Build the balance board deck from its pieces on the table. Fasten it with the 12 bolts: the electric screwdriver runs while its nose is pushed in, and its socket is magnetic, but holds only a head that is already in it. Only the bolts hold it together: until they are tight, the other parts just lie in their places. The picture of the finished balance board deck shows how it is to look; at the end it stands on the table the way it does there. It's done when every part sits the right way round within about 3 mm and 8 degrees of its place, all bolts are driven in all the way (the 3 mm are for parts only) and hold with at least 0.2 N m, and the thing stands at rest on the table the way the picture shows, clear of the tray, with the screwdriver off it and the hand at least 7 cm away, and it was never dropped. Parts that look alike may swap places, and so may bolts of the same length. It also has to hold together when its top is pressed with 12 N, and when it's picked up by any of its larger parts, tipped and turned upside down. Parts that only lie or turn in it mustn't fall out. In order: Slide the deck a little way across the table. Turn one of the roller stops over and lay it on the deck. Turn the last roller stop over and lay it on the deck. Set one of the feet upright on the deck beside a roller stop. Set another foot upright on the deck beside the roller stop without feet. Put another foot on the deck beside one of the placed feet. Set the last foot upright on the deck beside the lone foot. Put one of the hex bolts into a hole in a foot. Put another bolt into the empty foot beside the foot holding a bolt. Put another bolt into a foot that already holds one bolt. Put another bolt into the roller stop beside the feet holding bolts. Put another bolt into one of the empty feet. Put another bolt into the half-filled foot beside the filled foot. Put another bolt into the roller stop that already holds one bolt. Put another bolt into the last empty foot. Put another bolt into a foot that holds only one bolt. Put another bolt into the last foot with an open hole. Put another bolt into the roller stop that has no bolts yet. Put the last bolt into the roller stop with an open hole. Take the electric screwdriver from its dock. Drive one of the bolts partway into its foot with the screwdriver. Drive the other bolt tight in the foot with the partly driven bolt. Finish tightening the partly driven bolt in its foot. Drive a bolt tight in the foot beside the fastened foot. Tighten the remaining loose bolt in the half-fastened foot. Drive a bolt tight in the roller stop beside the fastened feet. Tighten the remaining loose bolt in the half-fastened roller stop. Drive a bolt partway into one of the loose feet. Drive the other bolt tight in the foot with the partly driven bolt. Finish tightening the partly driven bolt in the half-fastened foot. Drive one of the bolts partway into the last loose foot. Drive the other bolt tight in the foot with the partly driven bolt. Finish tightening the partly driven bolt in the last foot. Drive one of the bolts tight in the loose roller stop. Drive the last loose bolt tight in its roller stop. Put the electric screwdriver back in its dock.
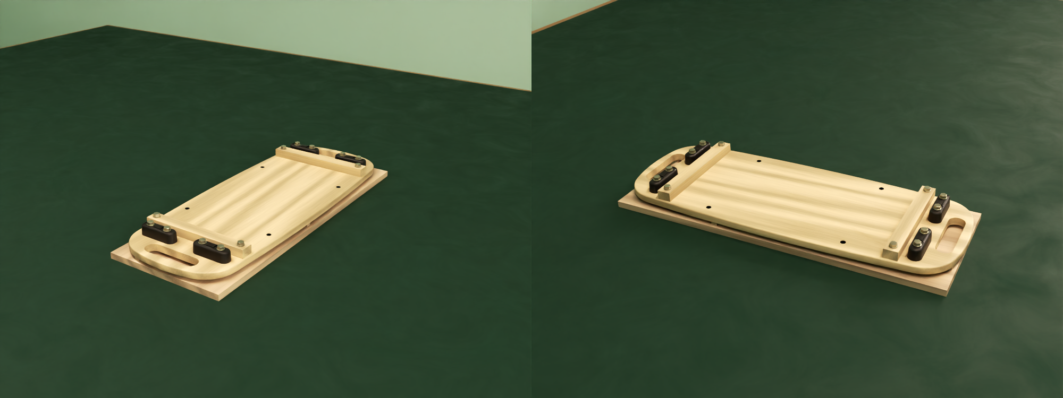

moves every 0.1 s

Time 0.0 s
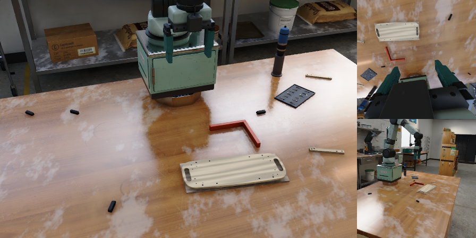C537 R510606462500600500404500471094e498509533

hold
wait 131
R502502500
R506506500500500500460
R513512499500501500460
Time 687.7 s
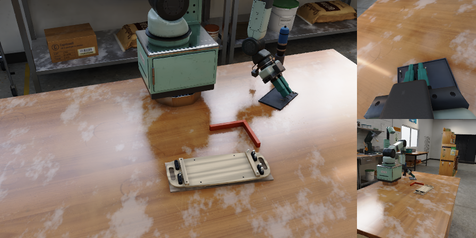C537 R610688547556565448432500427012e577569584

R500504500
R500504500
hold
hold
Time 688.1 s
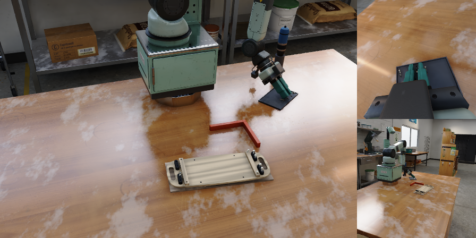C537 R610690547556565448432500427012e578571584

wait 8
R500500501500500500496
hold
R500500500500500500497
R500500500500500500497
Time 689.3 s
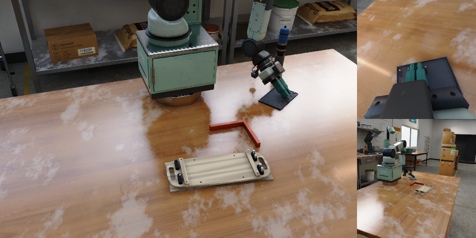C537 R610690547556564448432500427007e577571584

hold
R500500500
hold
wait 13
R500499500
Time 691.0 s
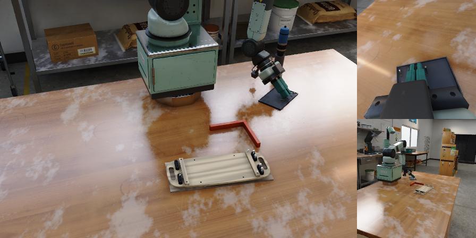C537 R610690547556564448432500427006e577571584

R500496499
R499492497501501500500
R497488493502502501500
R492485487503505502500
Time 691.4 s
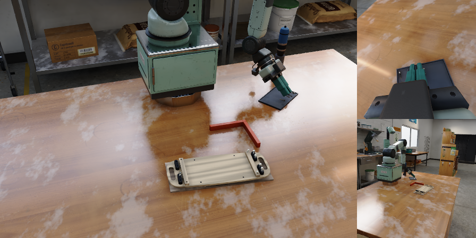C537 R609686545555566448431501428006e577567582

R488483480505507503500
R484482472507511504500
R481483466509513504500
R479486463511515504500
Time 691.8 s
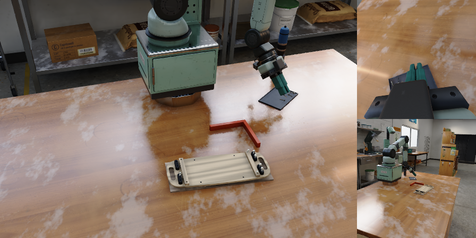C537 R602679533543574448420504440006e574556571

R477488460511515505500
R476489461511515505500
R474490461512516504500
R474491462512516503500
